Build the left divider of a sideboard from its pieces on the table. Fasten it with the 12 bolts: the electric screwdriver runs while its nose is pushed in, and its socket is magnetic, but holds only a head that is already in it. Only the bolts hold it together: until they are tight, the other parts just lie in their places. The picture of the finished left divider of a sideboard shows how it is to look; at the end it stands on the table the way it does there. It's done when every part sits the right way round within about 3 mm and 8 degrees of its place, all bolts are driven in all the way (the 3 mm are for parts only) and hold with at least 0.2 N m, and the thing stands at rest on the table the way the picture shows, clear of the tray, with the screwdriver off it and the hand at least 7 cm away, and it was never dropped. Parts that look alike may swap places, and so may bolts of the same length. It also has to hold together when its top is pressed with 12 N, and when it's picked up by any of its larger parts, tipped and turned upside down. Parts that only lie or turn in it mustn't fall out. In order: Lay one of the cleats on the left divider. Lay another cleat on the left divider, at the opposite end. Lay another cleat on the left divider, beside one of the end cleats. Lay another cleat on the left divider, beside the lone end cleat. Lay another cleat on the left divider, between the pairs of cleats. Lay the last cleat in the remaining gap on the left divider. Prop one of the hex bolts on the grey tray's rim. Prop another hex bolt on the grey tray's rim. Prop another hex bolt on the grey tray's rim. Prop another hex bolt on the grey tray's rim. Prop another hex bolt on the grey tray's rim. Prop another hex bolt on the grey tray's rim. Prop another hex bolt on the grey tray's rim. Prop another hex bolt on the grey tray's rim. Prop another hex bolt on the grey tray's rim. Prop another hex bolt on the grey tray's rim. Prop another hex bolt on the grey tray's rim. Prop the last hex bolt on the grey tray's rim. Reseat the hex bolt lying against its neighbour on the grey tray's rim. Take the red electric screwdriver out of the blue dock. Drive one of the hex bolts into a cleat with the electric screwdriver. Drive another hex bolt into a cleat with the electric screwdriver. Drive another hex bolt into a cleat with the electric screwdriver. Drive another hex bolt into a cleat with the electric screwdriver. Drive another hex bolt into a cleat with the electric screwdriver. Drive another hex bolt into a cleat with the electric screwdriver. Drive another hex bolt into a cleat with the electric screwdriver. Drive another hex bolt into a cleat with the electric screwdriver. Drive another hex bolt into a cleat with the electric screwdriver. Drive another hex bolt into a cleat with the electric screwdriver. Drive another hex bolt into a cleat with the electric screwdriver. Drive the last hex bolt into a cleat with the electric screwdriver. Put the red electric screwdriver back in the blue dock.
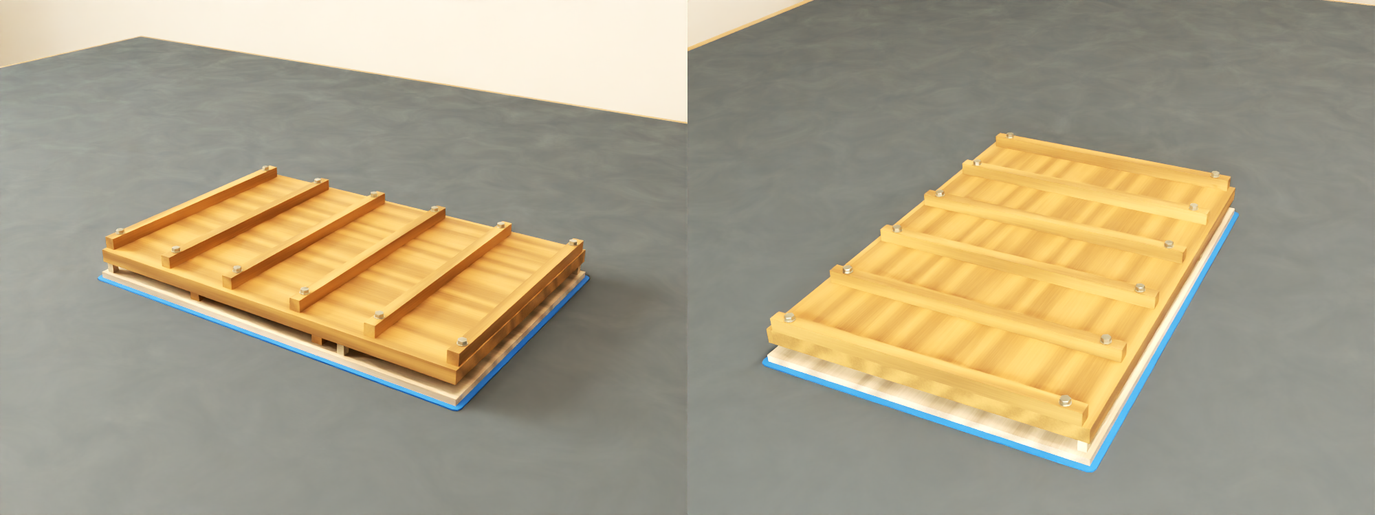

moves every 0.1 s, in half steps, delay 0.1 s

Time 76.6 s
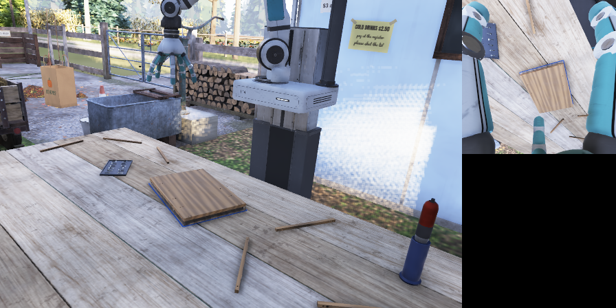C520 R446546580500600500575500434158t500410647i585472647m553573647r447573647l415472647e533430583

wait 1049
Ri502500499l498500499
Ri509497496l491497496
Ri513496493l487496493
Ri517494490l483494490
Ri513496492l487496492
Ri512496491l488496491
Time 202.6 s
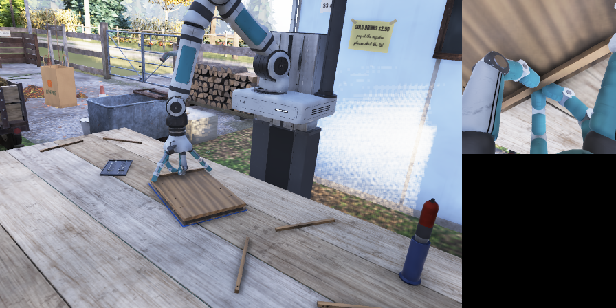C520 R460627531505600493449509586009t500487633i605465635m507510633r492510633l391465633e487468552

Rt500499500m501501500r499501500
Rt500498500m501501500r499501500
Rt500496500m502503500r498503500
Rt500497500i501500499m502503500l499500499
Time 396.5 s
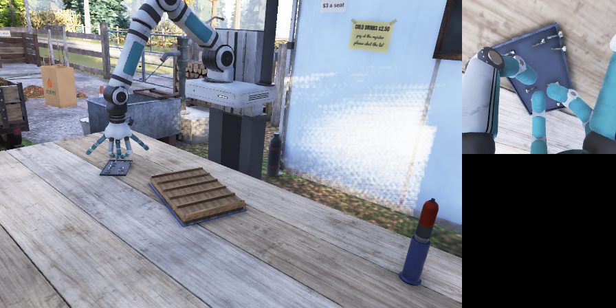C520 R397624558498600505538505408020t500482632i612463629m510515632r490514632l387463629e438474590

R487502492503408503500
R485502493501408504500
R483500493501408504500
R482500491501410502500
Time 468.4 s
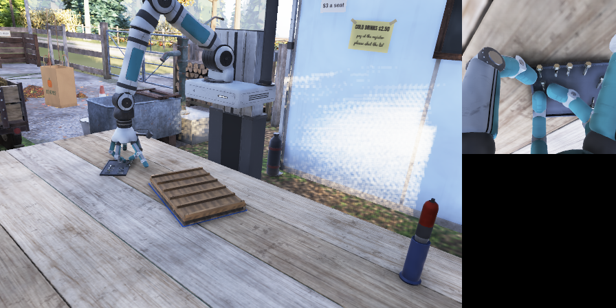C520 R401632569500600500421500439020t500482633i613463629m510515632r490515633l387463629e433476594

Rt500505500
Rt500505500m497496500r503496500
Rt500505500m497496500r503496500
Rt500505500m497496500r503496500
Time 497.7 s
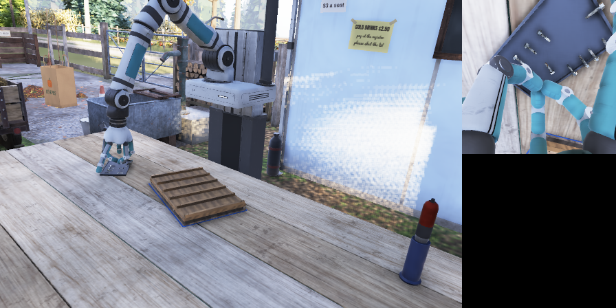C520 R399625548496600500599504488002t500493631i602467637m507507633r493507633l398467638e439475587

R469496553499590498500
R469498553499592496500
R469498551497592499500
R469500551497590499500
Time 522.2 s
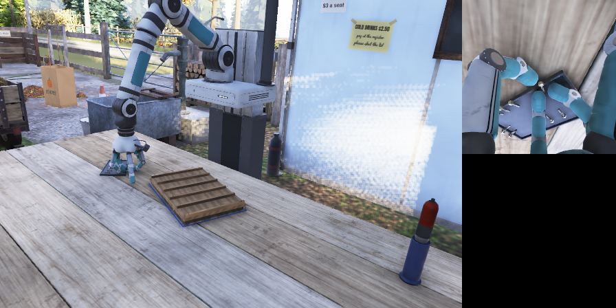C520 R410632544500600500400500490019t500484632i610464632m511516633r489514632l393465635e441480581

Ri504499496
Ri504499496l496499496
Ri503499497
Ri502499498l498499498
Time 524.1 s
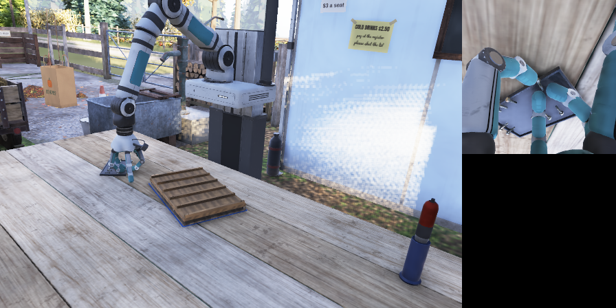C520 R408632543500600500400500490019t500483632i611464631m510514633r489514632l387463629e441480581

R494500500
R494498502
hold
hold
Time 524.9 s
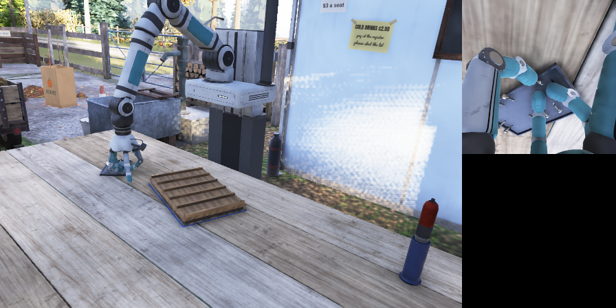C520 R407631543500600500400500490019t500483632i611464631m510514633r489514632l387463629e440480581

hold
hold
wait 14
R501486502t500499500m500501500
R498464501
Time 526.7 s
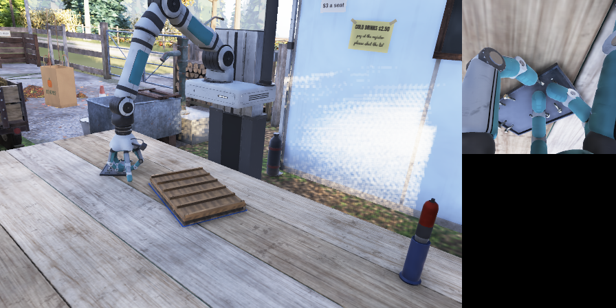C520 R407631543500600500400500490019t500483632i611464631m510514633r489514632l387463629e441480581

R497456499500484500500
R499464498499454498500
R501476496499430498500
R500488494500418500500
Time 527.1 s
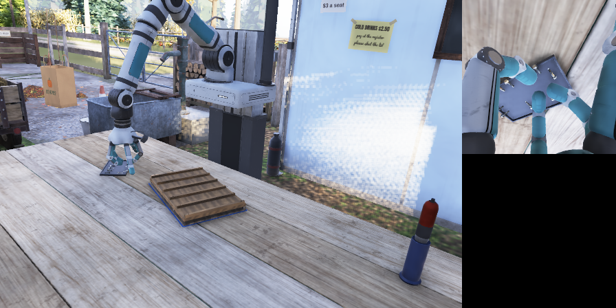C520 R407624542500600500403500474020t500482632i611464631m510514633r489514632l387463629e443475584

R499496492500412500500
R499498492500408500500
R497496492500408500500
R498496494500408500500
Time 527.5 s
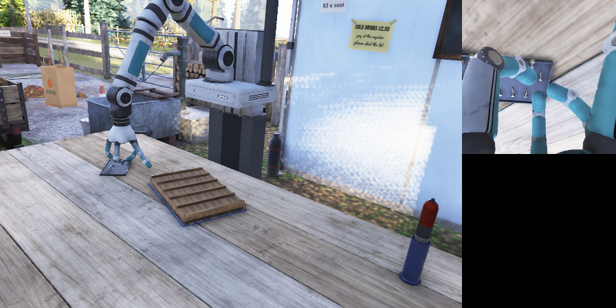C520 R407622540500600500440500420020t500482632i611464631m510515633r489514632l387463629e444474584

R498498494500410500500
R498498494500410500500
R497498492500408500500
R497498492498408501500
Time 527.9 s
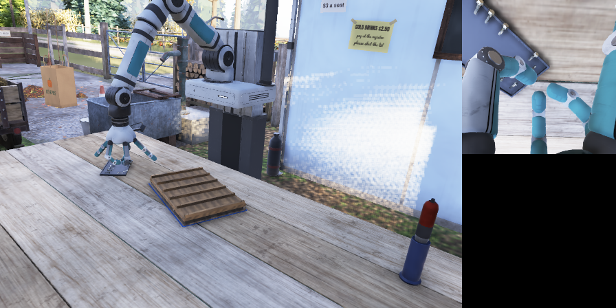C520 R407622539500600500496500400020t500482632i611464631m510515633r489514632l387463629e444475583

R499498492498410501500
R499498492500410500500
R499498492500408500500
R497498492500408500500
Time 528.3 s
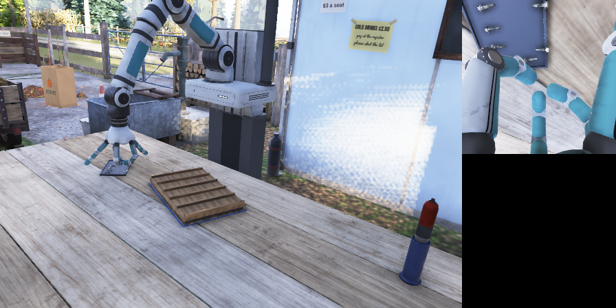C520 R406622537500600500561500421020t500482632i611464631m510515633r489514632l387463629e444476582

R497496492500410500500
R499498492500410500500
R499500492500408500500
R500500494500406500500
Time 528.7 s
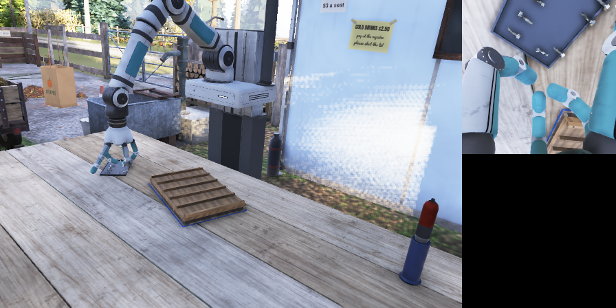C520 R406622534500600500598500478020t500482632i611464631m510515633r489514632l387463629e444477581

R498502494498412501500
R496508495498424501500
R497510497500446500500
R500504500500476500500
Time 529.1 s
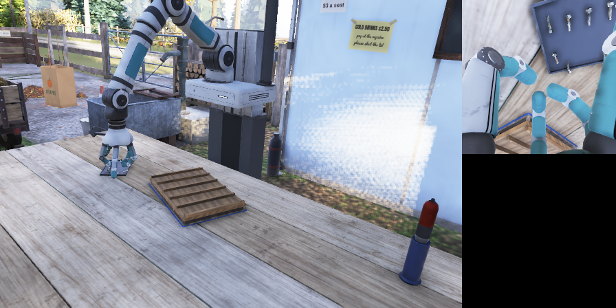C520 R406623532500600500589500545020t500482632i611464631m510515633r489514632l387463629e444478580

hold
hold
R499498503500500500500
hold
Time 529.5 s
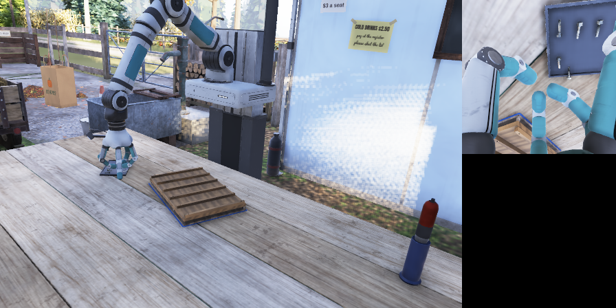C520 R405624532500600500580500559020t500482632i611464631m510515633r489514632l387463629e444479579

hold
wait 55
R499502504
R491514518
R482524529
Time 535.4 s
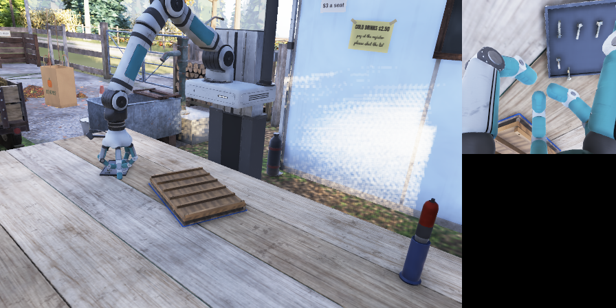C520 R405624532500600500580500559020t500482632i611464631m510515633r489514632l387463629e443479579

R482526529
R488522521
R494516513
R498510507
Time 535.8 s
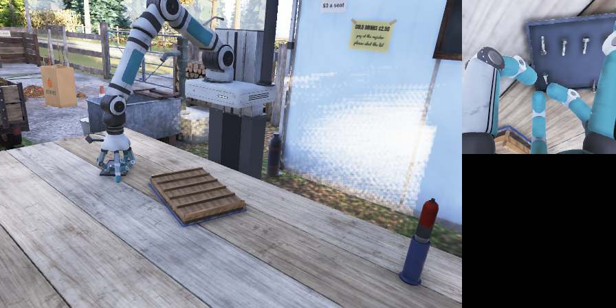C520 R402630537500600500580500559020t500482632i611464631m510515633r489514632l387463629e440482580

R499506504
R499504503
R499504503
R501502502
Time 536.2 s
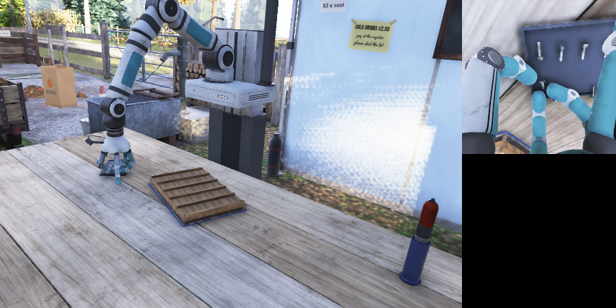C520 R401632538500600500580500560020t500482632i611464631m510515633r489514632l387463629e439484580

R501500502
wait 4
Rt500501500m499499500r501499500
Rt500504500m497496500r503496500
hold
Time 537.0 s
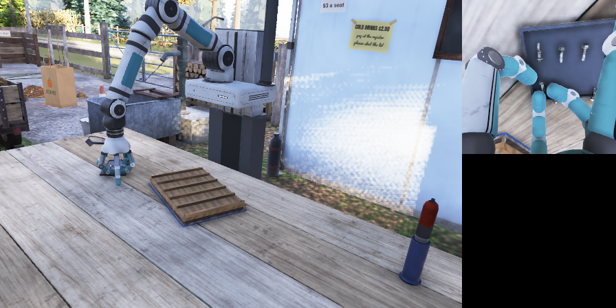C520 R401632538500600500580500559019t500482632i611464631m510514633r490514632l387463629e439484580

Rt500504500m497496500r503496500
Rt500504501m497495500r503496500
Rt500504501m497496500r503496500
Rt500505501m497495500r503496500
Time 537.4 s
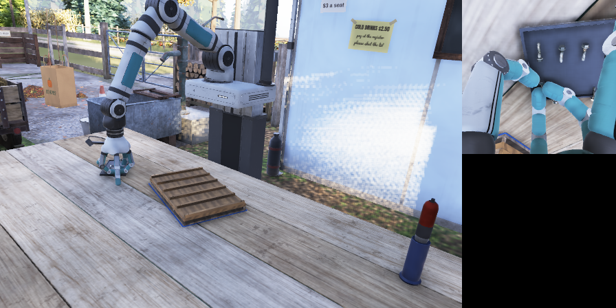C520 R401632538500600500580500559008t500488633i611464631m507509633r493509633l387463629e439484580

Rt500505499m496495500r504496500
Rt500506499m495495501r505495501
Rt500501498i501500498m497499497r502499498
Rt500502498i499500501m497499496l503501503
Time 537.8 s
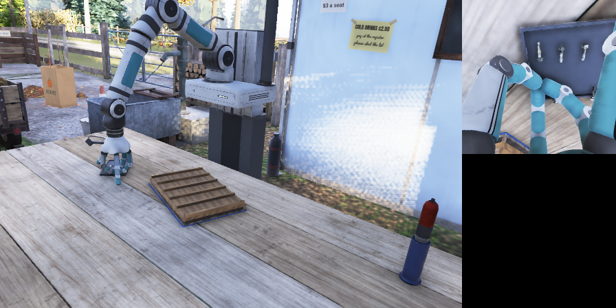C520 R401632538500600500580500559000t500492633i611464631m507506635r494505634l387463629e439484580

Rt500504497i498501502m496498496r503499497l505501504
Ri498501502m495497498
Rl504501503
Ri498501502l505502504
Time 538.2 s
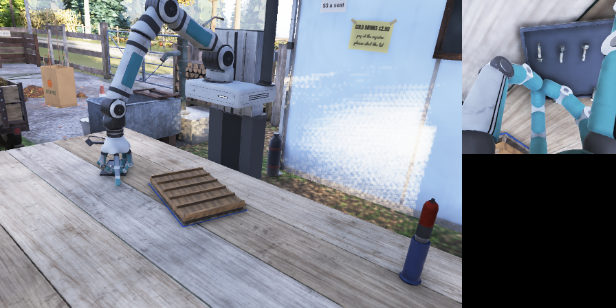C520 R401632538500600500580500559000t500493633i609465633m506506635r494506633l392465633e439484580

R498500505r503497498l506502504
R494500513l505502504
R491500518
R490500520m497497497
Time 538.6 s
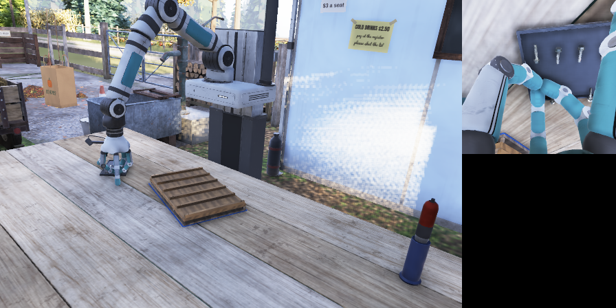C520 R401632539500600500580500560000t500493633i607466635m506505635r494505634l397467637e438484580

R490502520
R489502518
R493502515
hold
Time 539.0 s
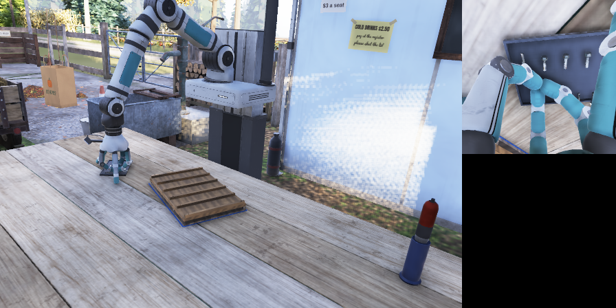C520 R398632543500600500580500560000t500492633i607466635m506505635r494505634l398467638e437483582

hold
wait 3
Rt500502498m498498498r502498498
Rt500501500m500499500r501500500
Rt500499500m500501499r500501500
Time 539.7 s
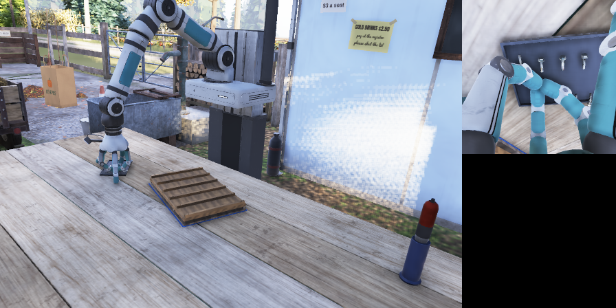C520 R398632543500600500580500559000t500492633i607466635m506505635r494505633l398467638e436483582

Rm501501499r499501500
Rt500498499m501502499r499502500
Rt500498500m501502500
Rt500496500m503504500r496505501
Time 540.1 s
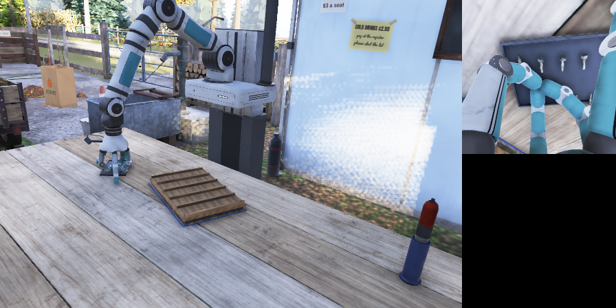C520 R398632543500600500580500559002t500491633i607466635m507506634r494506632l398467638e436483582

Rt500493500i503499498m504507500r495509501l495498496
Rt500492500i504498496m504508499r493511501l492498494
Ri504498496m502506499r494510500l491497493
Rt500497500m501503499r498505500l493498494
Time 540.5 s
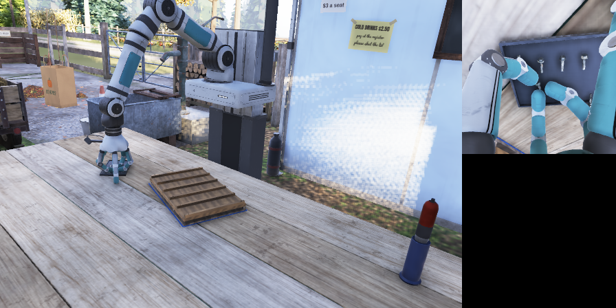C520 R398632543500600500580500559018t500483633i608465634m510513633r489514633l393465634e436483582

Ri504499496r500501500
R501496502r502498500
R501492502l497499497
R501490502
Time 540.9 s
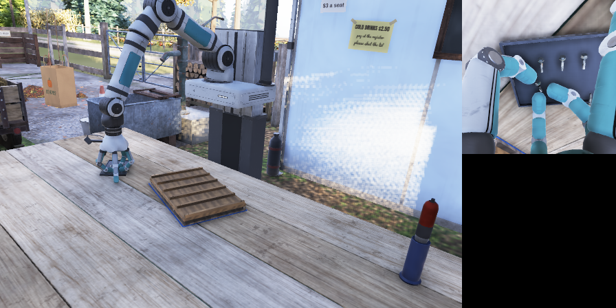C520 R398632543500600500580500559022t500482633i608465633m511515633r488516633l390464632e436483582

Rr501499500
hold
hold
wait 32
R501492502498512501500
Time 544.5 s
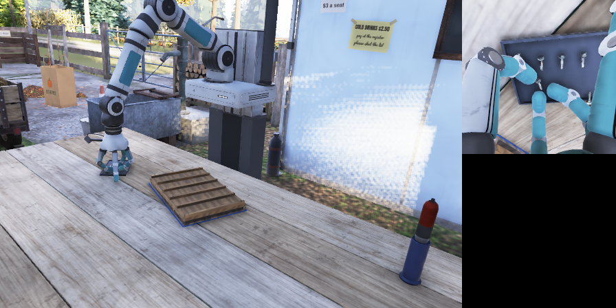C520 R398631543500600500580500559020t500482633i608465633m511515633r489515633l388464630e437483583

R501484502496534506500
R499484503494550508500
R501492502495560510500
R501502502497558510500
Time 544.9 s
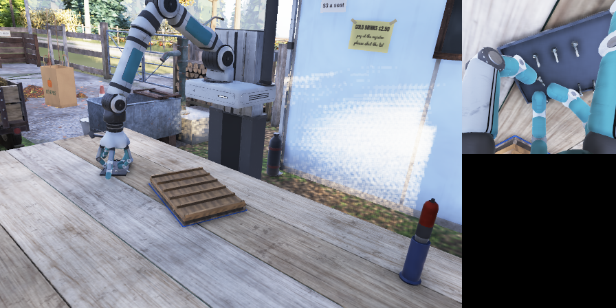C520 R398629543495600498594505535020t500482633i608465633m511515633r489515633l388464630e438480583

R500510500498538507500
R500514500499520504500
R501512502
R501508502
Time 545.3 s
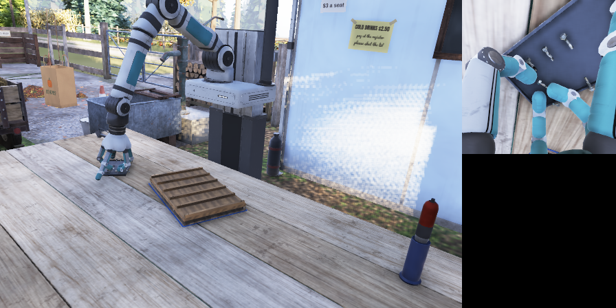C520 R398631543490600499599510510020t500482633i608465633m511515633r489515633l388464630e439481582

R499506503
hold
R501500502
hold
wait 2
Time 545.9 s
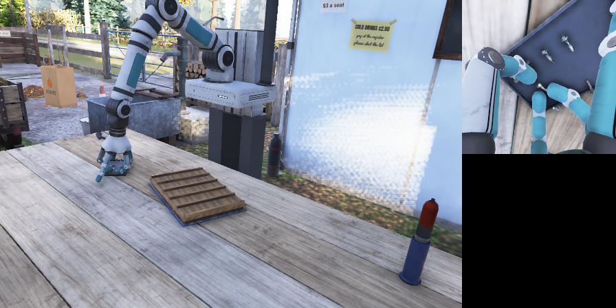C520 R398633543490600499599510510020t500482633i608465633m511515633r489515633l388464630e438482581

hold
Rt500503500i505498496m499498500r501498500l499500499
Rt500505500m497496500r503496500
Rt500505500
Rt500506500m497496500r503496500l498499498
Rt500506500m497496500r503496500
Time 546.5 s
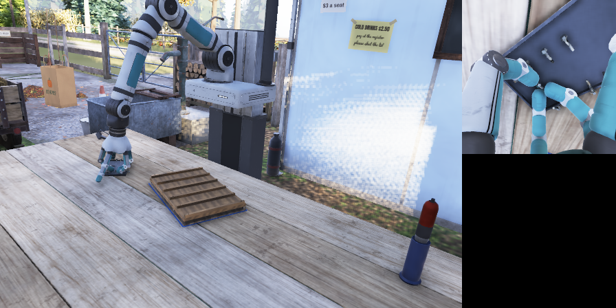C520 R398633543490600499599510510012t500486633i612464630m508511633r492512633l389464631e438482581

Rt500506500m497496500r503496500
Rt500506500m497496500r503496500
Rt500501499m496495500r500500499
Rm495495501
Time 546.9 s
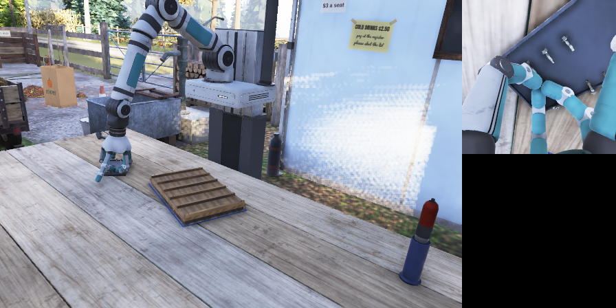C520 R398633543490600499599510510003t500492634i613463629m507508634r493508634l388464630e438482581

Rt500503498i499500501m498499498r502498498
Rt500504498i495502504m499500497r504497497l502501502
Ri494502505r504497498l503501503
Ri494502505l504501504
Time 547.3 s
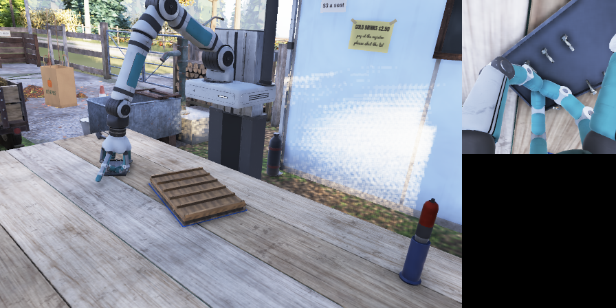C520 R398633543490600499599510510001t500494633i610464631m506505633r493509633l389464631e438482581

Rt500502499i496501504
Ri496501503m497500499l503501502
R499484504500504500500i495502504
R498456507500508500500i499501501l502501502
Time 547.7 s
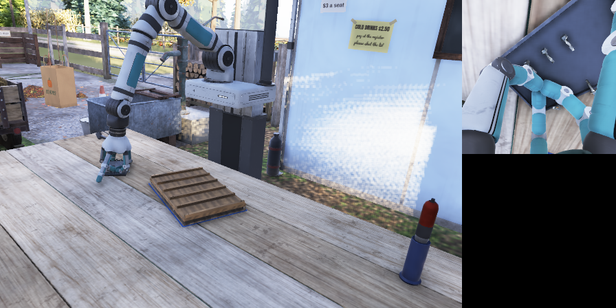C520 R398632543490600499599510509001t500494632i605466636m507506633r493509633l393465634e438482581

R496448518500528500500i498501501l504501503
R494462538499562496500r503496497
R490480550498586494500i499500501l501500501
R490494556498594494500i499500500l501500501
